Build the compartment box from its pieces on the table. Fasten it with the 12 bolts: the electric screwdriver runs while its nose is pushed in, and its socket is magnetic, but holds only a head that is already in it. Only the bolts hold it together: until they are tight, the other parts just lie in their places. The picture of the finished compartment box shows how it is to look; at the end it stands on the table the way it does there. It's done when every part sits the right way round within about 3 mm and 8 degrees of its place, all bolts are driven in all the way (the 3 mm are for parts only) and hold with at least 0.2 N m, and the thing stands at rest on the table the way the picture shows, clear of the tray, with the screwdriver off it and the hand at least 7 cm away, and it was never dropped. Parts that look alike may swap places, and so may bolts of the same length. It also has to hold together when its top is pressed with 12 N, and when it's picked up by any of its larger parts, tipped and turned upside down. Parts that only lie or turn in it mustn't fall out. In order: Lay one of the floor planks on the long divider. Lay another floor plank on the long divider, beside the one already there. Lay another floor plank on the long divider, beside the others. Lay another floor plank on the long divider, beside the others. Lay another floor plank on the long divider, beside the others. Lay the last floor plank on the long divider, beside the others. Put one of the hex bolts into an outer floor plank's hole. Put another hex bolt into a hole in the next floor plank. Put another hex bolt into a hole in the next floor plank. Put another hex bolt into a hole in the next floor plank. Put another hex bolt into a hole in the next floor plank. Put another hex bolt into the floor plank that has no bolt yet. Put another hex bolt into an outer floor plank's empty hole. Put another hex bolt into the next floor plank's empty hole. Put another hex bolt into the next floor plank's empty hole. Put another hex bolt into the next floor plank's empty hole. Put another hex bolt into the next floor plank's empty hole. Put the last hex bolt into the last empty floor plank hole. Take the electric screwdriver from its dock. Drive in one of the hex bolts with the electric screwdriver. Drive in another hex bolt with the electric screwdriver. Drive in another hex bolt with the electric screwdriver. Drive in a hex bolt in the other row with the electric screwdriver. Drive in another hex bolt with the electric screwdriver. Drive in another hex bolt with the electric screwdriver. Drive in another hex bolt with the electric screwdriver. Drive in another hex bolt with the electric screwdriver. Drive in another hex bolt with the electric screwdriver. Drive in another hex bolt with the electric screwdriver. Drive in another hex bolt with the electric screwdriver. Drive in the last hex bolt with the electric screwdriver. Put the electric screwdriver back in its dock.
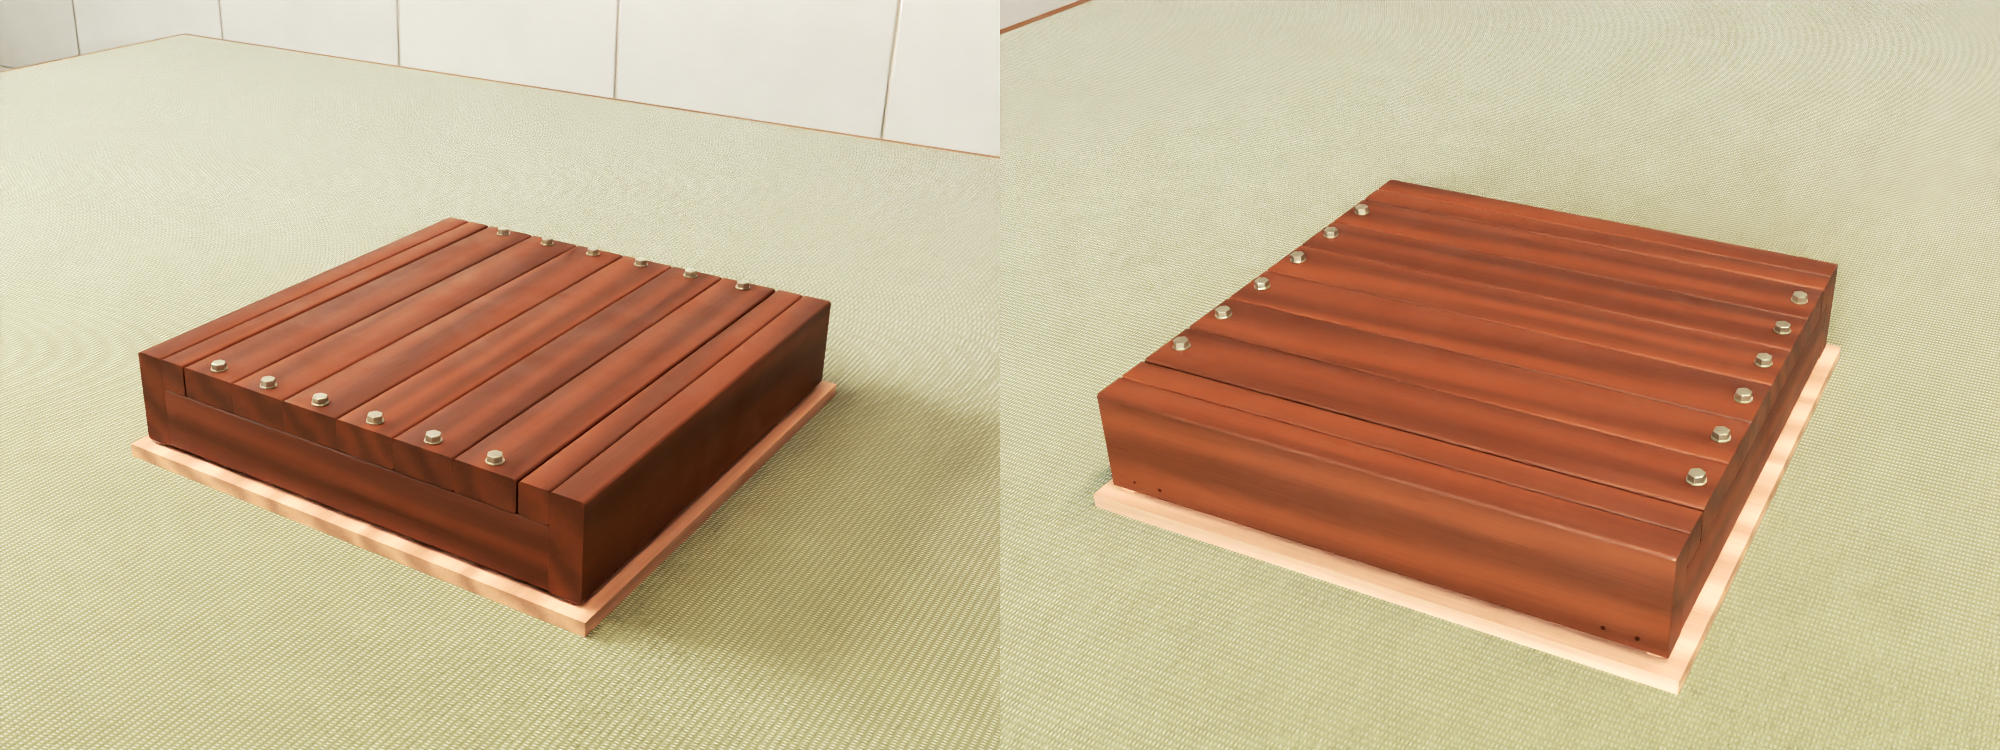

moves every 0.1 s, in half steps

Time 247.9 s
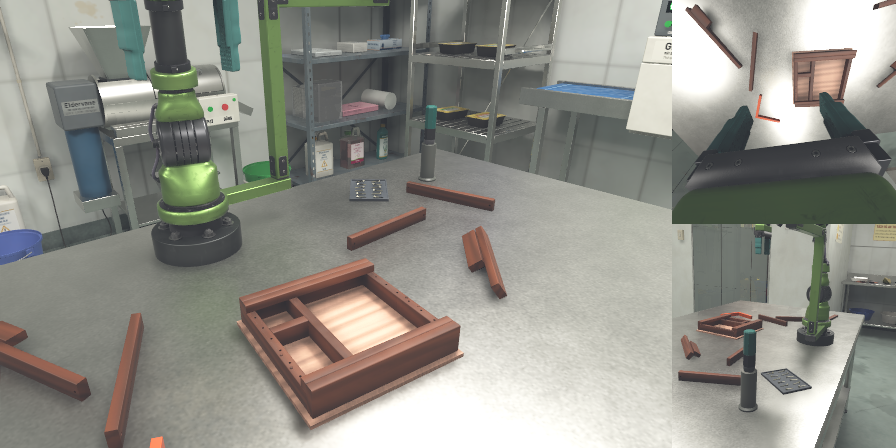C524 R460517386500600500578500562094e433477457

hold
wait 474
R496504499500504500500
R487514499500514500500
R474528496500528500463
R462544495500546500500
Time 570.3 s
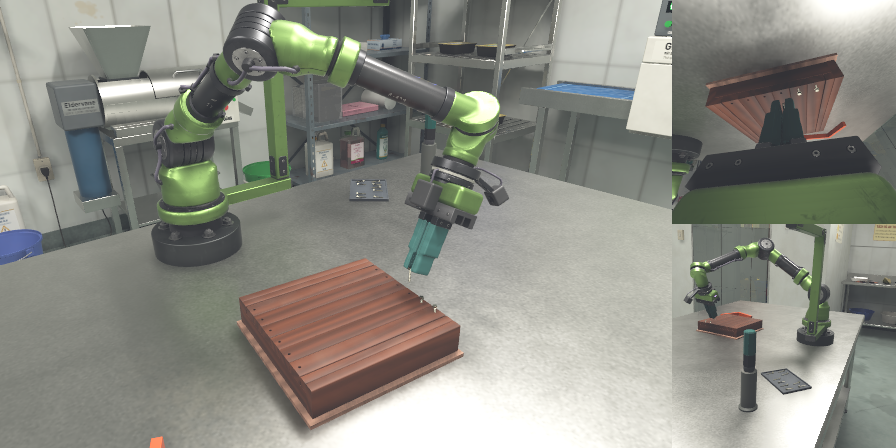C524 R528588401464589472552495415006e474511418

hold
R500502500500500500500
hold
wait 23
R500504500
R498510500
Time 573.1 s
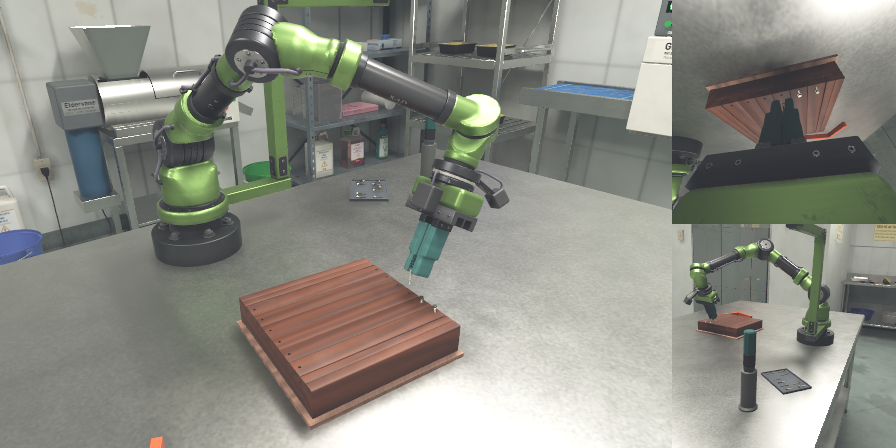C524 R528589401464589472552494415006e475512418

R498516500498500499500
R500518500
R502514500
R500510500
R500506500
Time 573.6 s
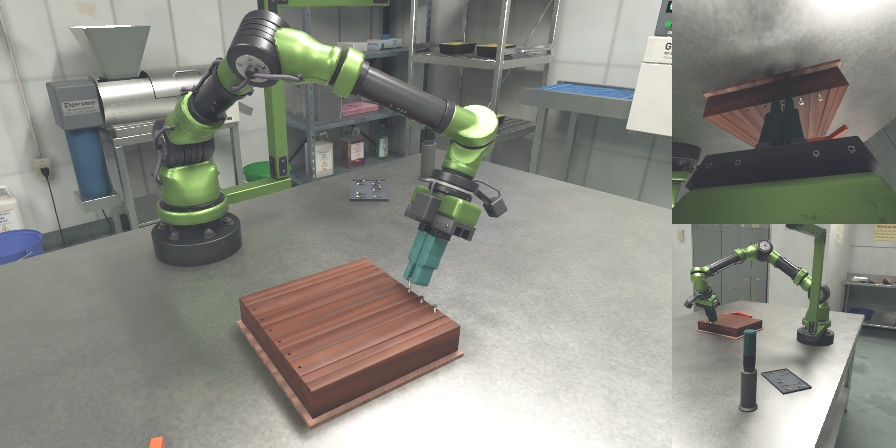C524 R528593401465589471552493415006e476513417

R500506500
R500504500
R500504500
hold
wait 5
R498502500
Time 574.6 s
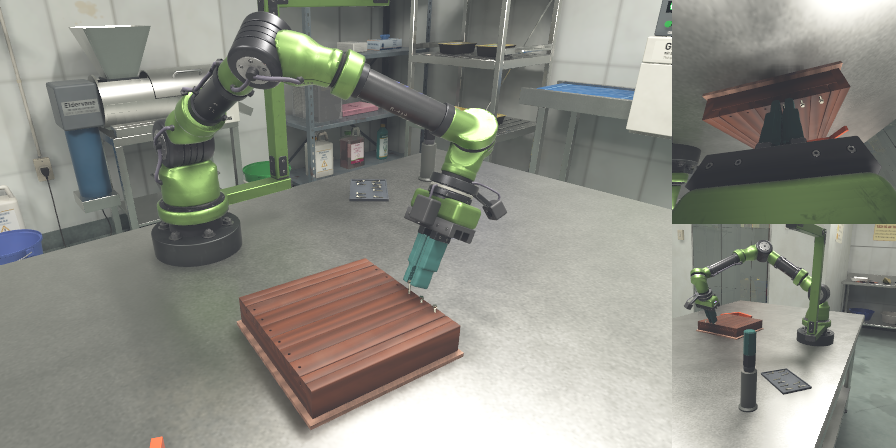C524 R528594401465589471552493415006e476513417

R498504500
R500506500
R500508500
R500510500
R500508500
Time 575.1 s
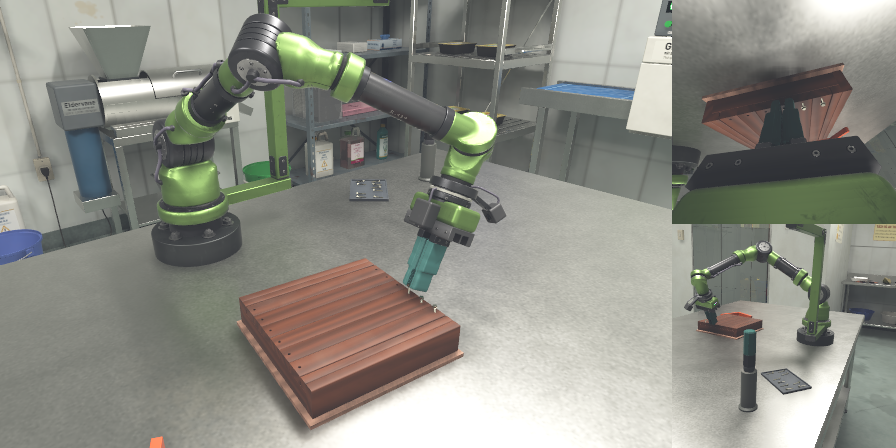C524 R528595401465589471552493415006e476514417

R500506500500500500514e499508494
R500502500500500500505
hold
hold
hold
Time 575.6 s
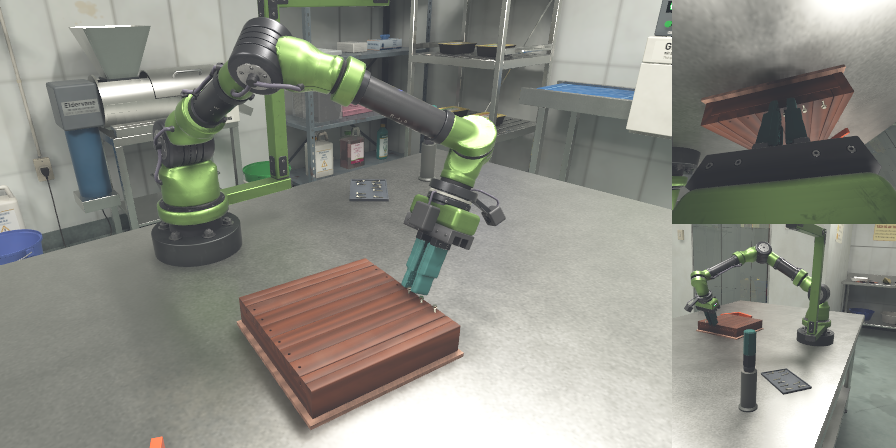C524 R527596401465589471552493415011e476515416

hold
hold
hold
hold
hold
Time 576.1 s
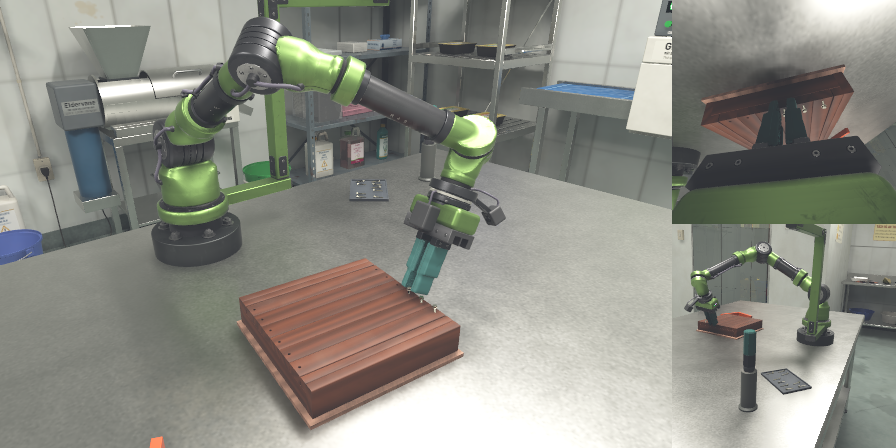C524 R528596401465589471552493415011e476515416

hold
hold
hold
hold
hold
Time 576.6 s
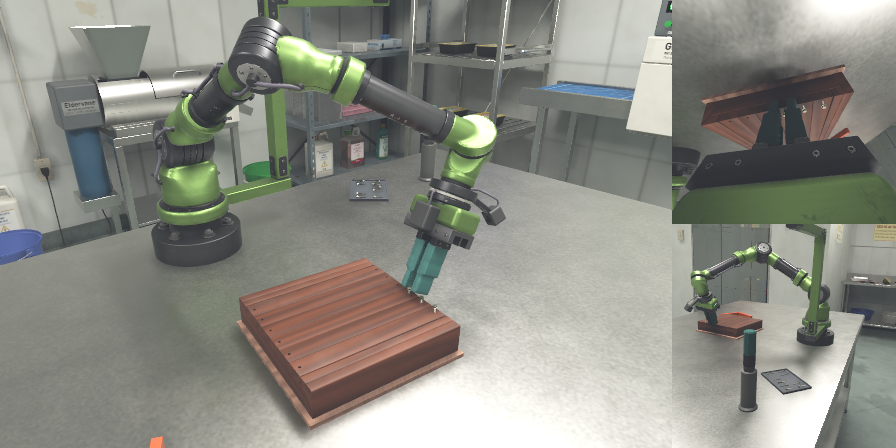C524 R528596401465589471552493415011e476515416

hold
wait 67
R500494502
R499486506500498500500
R501482520501488498500
R503484538503478497500
